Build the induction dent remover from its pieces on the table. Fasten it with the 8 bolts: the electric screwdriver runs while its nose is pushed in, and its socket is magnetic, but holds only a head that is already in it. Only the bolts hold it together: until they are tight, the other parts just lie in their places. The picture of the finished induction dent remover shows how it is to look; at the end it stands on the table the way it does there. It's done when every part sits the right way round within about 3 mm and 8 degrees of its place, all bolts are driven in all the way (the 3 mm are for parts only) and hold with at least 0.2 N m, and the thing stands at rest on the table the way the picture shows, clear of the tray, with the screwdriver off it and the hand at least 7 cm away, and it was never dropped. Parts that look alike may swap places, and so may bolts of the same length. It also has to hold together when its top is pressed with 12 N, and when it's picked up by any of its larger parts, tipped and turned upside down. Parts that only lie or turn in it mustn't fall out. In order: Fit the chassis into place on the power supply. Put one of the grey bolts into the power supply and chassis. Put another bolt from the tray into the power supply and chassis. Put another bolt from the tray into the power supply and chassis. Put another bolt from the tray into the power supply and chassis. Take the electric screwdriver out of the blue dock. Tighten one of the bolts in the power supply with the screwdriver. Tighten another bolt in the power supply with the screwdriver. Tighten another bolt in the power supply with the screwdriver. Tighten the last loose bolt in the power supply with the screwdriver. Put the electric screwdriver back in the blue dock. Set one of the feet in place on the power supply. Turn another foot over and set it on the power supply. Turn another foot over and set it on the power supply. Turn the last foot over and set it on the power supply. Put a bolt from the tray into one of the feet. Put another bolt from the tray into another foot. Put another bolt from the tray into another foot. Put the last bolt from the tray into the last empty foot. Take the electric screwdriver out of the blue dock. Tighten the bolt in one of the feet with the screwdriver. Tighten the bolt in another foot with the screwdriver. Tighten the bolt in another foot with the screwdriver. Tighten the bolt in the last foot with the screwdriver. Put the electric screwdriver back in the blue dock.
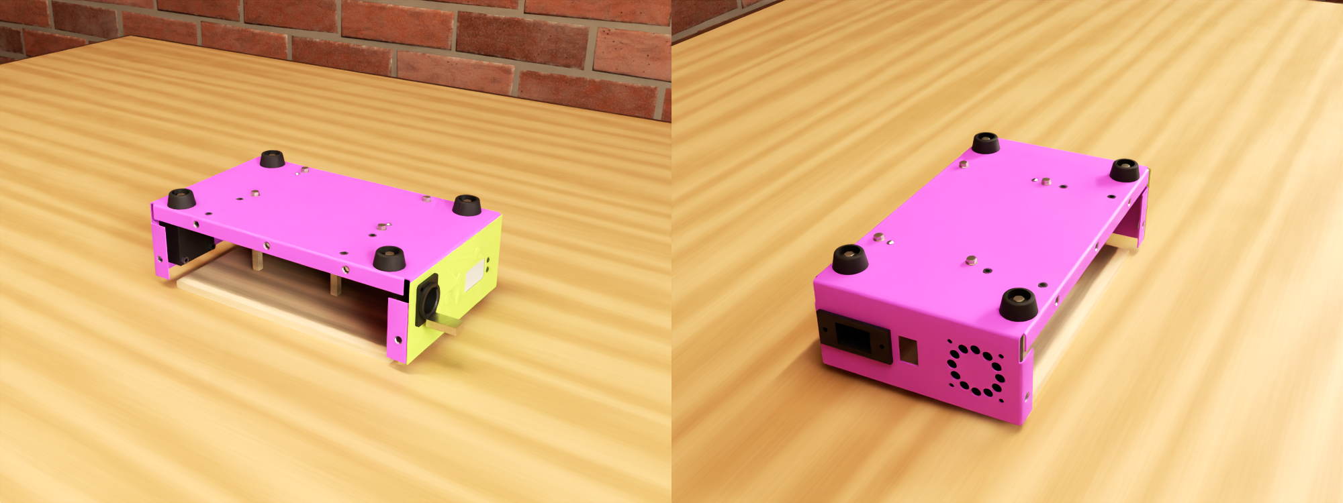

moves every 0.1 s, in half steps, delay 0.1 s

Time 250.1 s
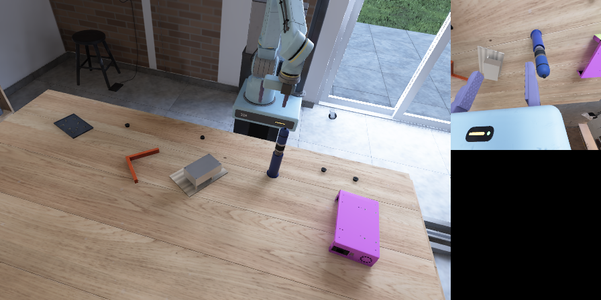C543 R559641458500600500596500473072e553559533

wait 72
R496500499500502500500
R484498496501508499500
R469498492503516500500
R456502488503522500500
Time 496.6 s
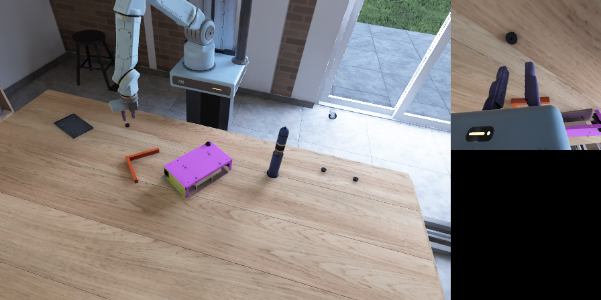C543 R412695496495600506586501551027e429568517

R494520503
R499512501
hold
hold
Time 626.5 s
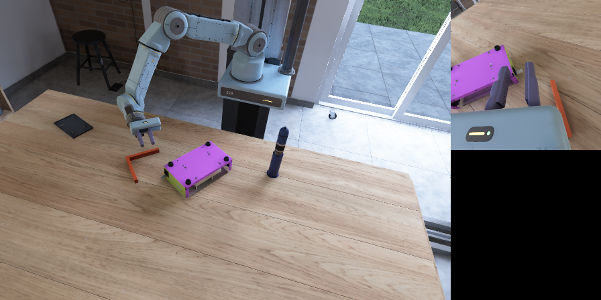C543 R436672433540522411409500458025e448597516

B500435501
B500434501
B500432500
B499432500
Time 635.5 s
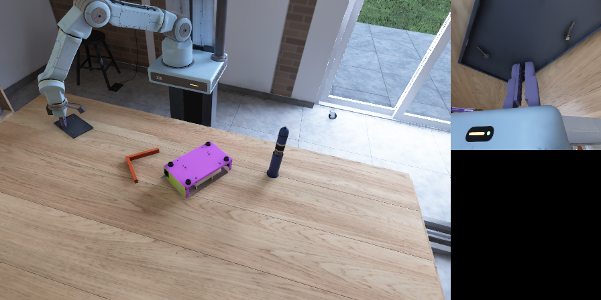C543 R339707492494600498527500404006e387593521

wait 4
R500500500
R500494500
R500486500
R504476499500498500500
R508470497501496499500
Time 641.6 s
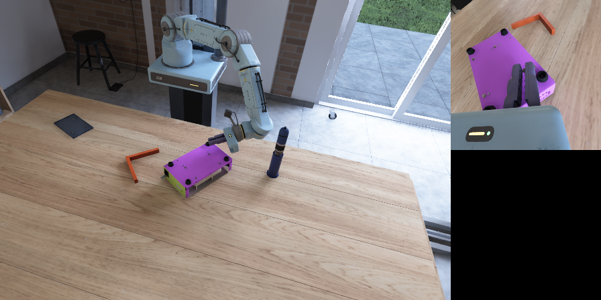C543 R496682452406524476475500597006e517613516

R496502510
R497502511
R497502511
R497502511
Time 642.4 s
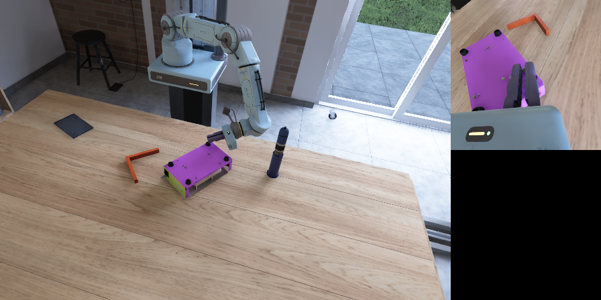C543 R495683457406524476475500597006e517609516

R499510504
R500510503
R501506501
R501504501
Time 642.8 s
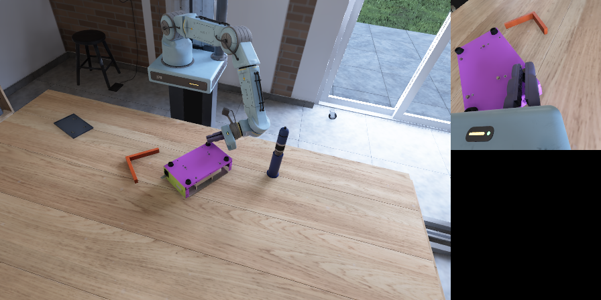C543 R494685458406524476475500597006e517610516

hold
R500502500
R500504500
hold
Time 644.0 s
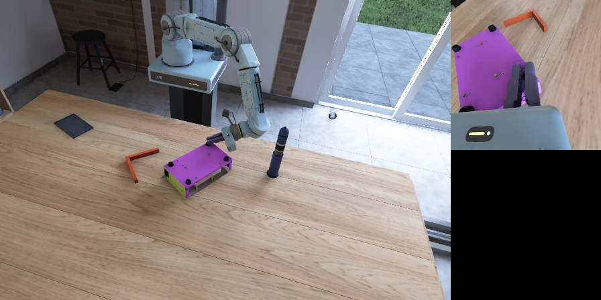C543 R495686458406524476475500597006e517611516

R500502500
R500502500
R500504500
hold
R500500500
hold
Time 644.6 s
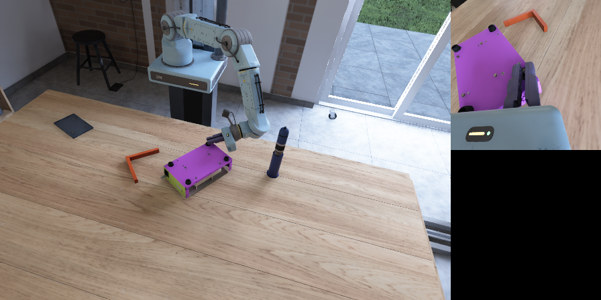C543 R495687458406524476475500597006e517612516

hold
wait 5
R500500500500500500515
R500498500499500501503
hold
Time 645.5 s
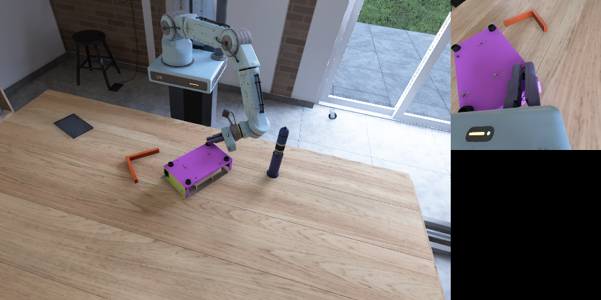C543 R495687458406524476475500597008e517612516

R500500500500500503500
hold
hold
hold
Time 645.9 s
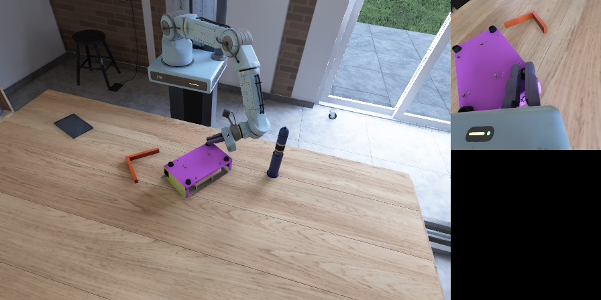C543 R495687458406522476475500597008e518612516

R500500500500500500492
hold
hold
hold
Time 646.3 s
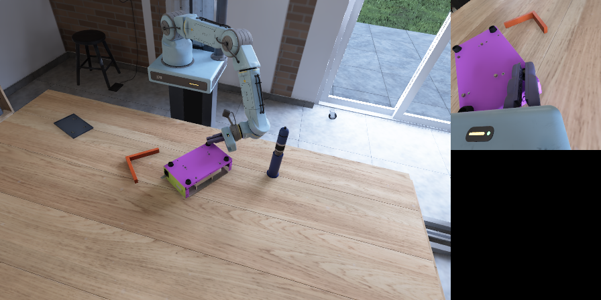C543 R495686458406522476475500597005e518612516

hold
hold
hold
R499502499
R499504499
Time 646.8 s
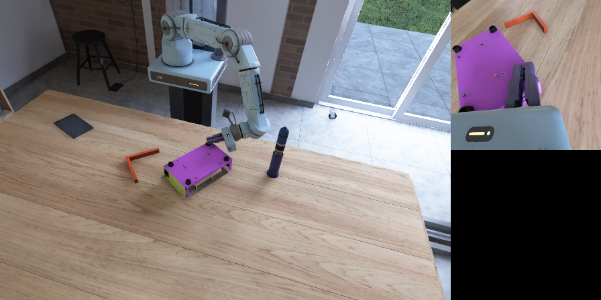C543 R495687458406522476475500597005e518612516

hold
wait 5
R499504499
hold
R500504497
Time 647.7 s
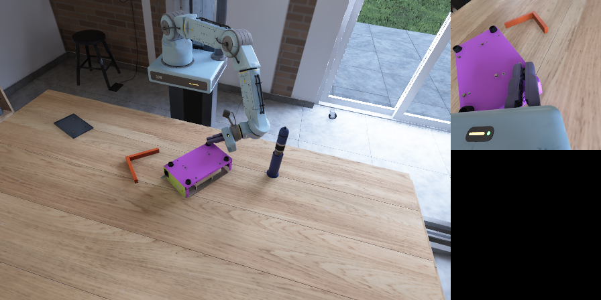C543 R495687458405522476475500597005e518613516

R501504499
R503504500
hold
R501504501
R500504503
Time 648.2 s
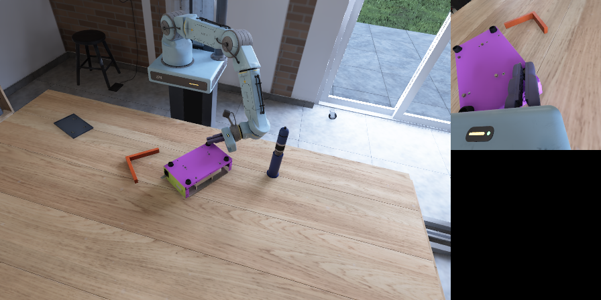C543 R495687458405522476475500597005e518613516

hold
R500504503
R497504503
hold
R496504501501500499500
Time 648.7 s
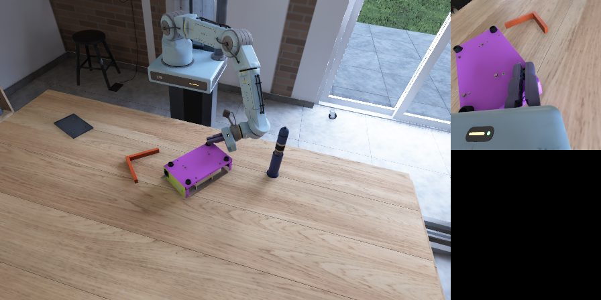C543 R495687458406522475475500597005e518613516

hold
R496504499
R497504497
hold
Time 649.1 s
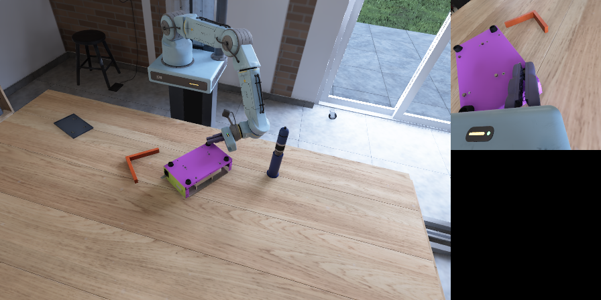C543 R495687458406523475475500597005e518612516

R497504497
R499504496
hold
R500502497
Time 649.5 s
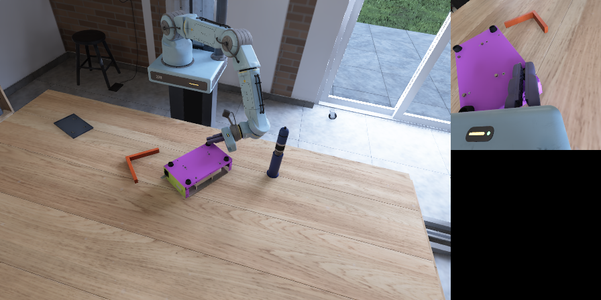C543 R495687458406522476475500597005e518613516

hold
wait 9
R500502497500500500514
hold
R499502499499498499505
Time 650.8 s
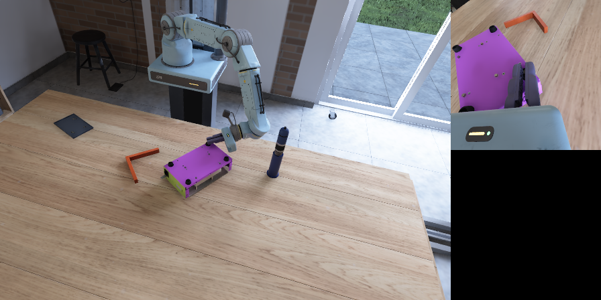C543 R495687458405522476475500597019e518613516

R499500499
R500496500500500500500
R500488500
R500482500
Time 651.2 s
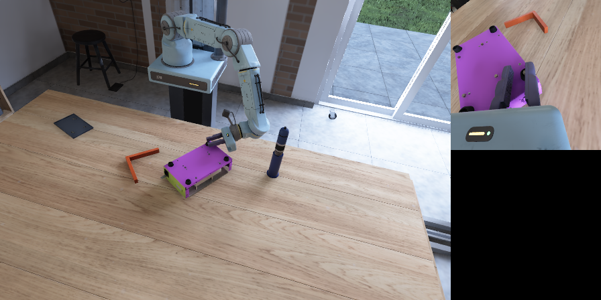C543 R495686458406522476475500597020e518611516

R500486500
hold
hold
hold
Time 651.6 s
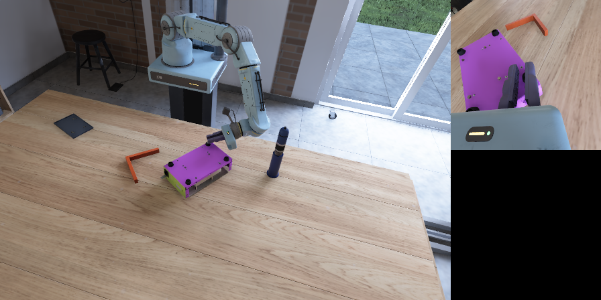C543 R495684458406523476475500597011e518610517

hold
hold
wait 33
R499496501
R496484501
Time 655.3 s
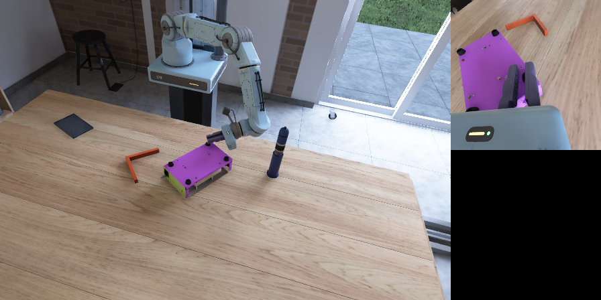C543 R494684458406522476475500597011e518610517

R487470504500498497500
R475462506501498493500
R459464511503498489500
R442464517504498484500
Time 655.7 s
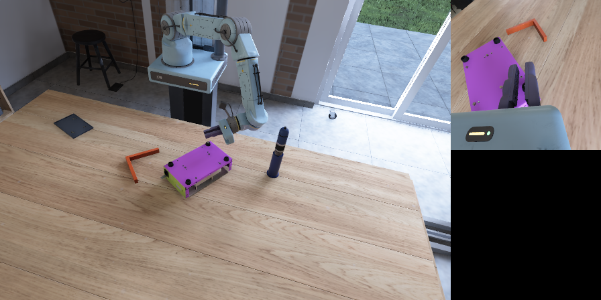C543 R491677459407526475474500597011e515602517

R428466522507496481500
R417472528507496479500
R411480531507496476500
R406482531507496476500e409418499
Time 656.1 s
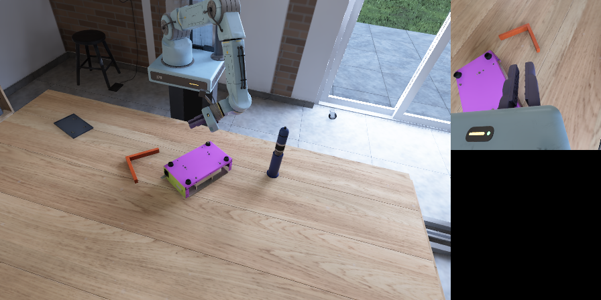C543 R474671464412540473471500596011e503583517

R406486531507496476500
R404490530508496474500
R404492530509496476500
R404494530509496476500
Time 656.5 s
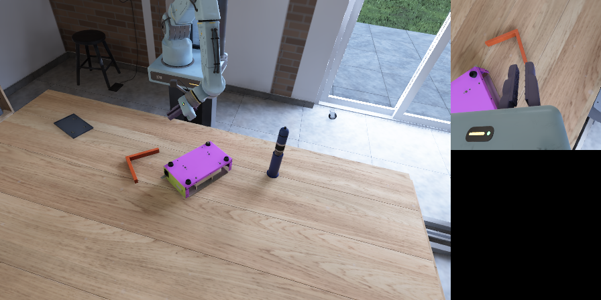C543 R451668472424559473467500594011e479564518

R407498530508494474500
R409502531508494474500
R406504531509496476500
R404504533511496474500
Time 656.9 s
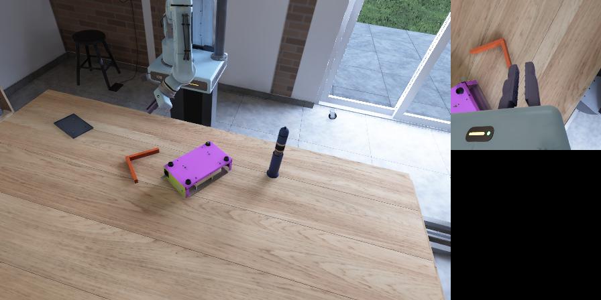C543 R433668478435572475464500593011e465557520

R406504534511496474500
R406506534509494476500
R407508533509494476500
R406508531509496476500
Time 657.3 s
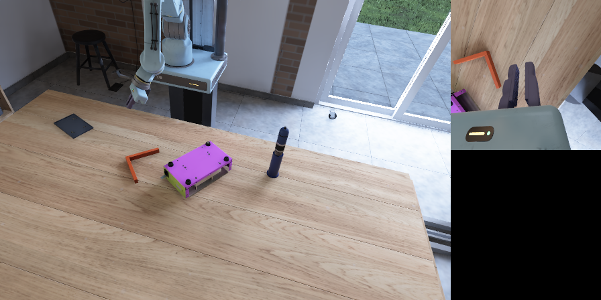C543 R413669485451584478460500592011e446551525

R410508530510496479500
R425510525510496481500
R438510521507496484500
R440510519507496484500
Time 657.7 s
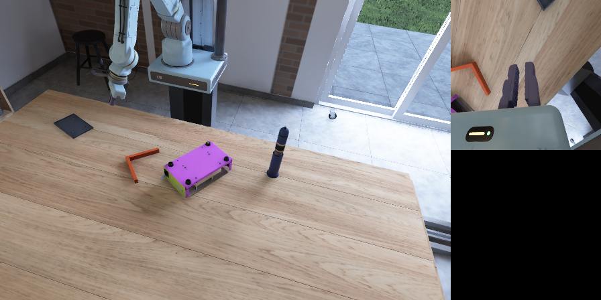C543 R395671491465592484457500590011e431550529

R442512519507498484500
R444514521508498486500
R445514519508496486500
R441514521507496484500
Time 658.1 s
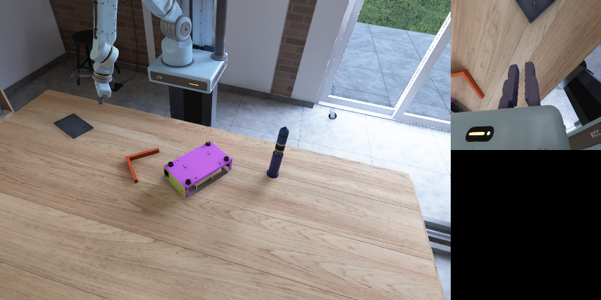C543 R382674495475596488455500590011e411552536

R435518524507496484500
R428522525508496483500
R424528527510494481500
R418534530511494480500
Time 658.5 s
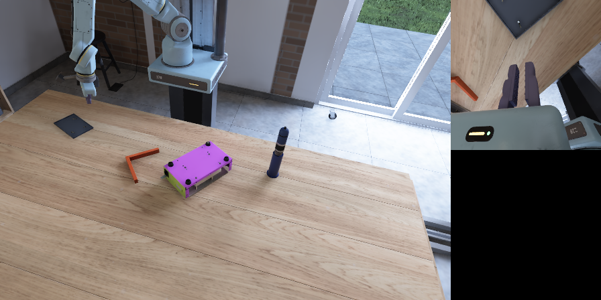C543 R368678500488599494453500588011e390559547

R424538527510496481500
R438538521507496484500
R451540516507496487500
R461540512506498491500
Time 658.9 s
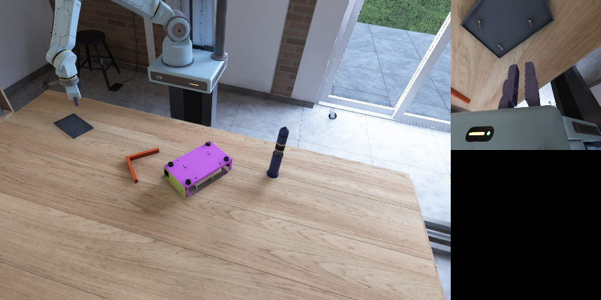C543 R352686506501600500450500587011e372573556

R473540508504498496500
R483536506503498497500
R492528503
R497520503
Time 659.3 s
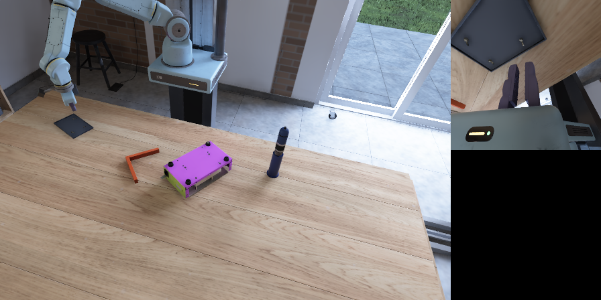C543 R347695507505600503449500586011e366584556

R500510500500500500500
hold
R500500500
hold
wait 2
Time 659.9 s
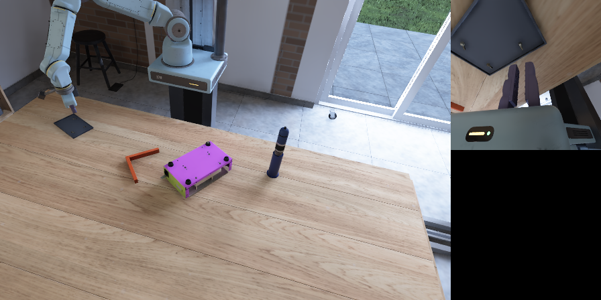C543 R347697508505600503449500586011e365585556

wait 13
R499502499
R493508496500498500500
R489516492500494500500
R486524492500494500500
R486526492500494500500
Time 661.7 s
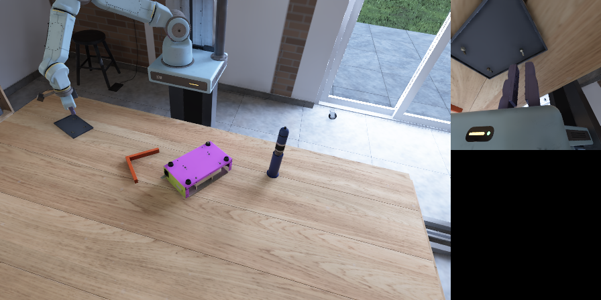C543 R345699506505600503447500585011e365587555

R489526492500494500500
R493524493
R497522497
R499518499
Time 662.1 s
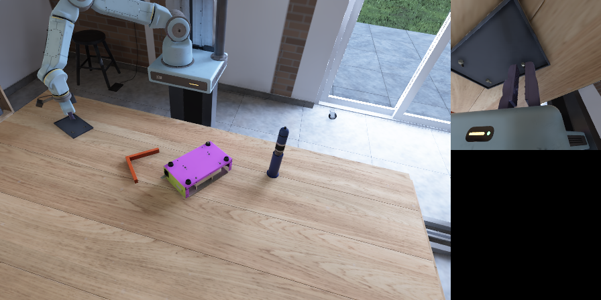C543 R343705505505600504444500583011e363593554

R499514499
R499508499
R500504500
hold
hold
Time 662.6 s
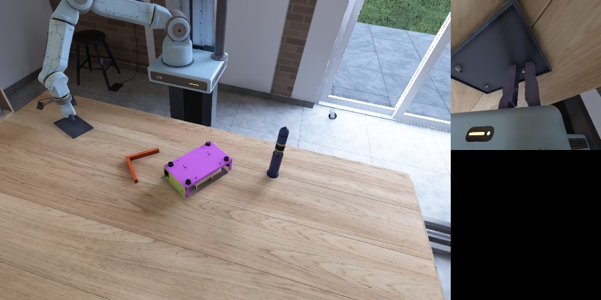C543 R343707505505600503444500583011e362595553

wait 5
R500502500500500500495
R500502500500500500495
R499502501500500500490
hold
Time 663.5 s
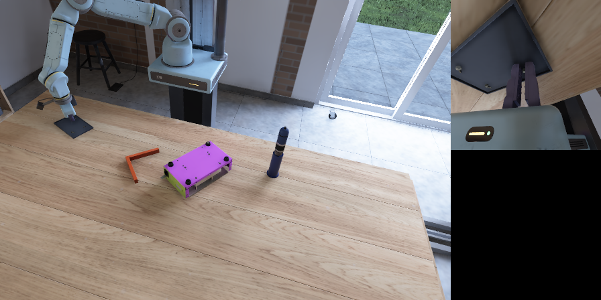C543 R343707505505600503444500583006e362595553

hold
hold
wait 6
R501496501
R501488501
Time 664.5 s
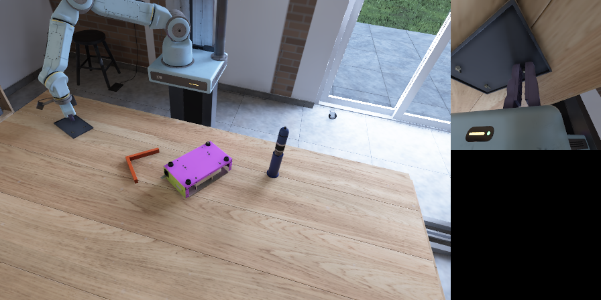C543 R343707505505600503444500583006e362595553

R501478499500498500500
R504472496
R513468493497494503500
R522464485496490507500
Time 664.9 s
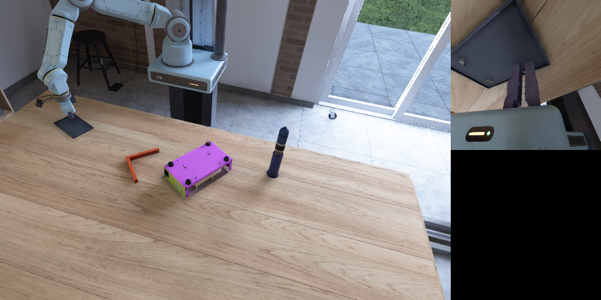C543 R343703505505600503444500583006e363592554

R532464478493484510500
R541468472490480510500
R549470469489476512500
R556472462487472513500
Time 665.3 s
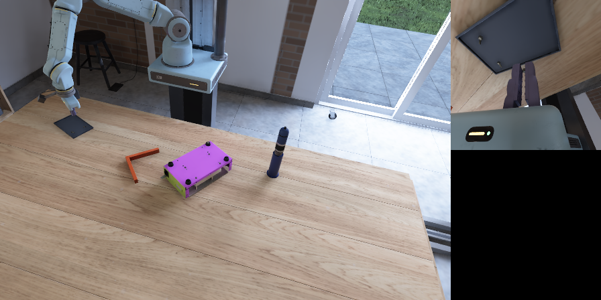C543 R350695500498600498434500576006e368583552

R564474456483470514500
R571474452480468514500
R566478455482470513500
R555486464485474510500
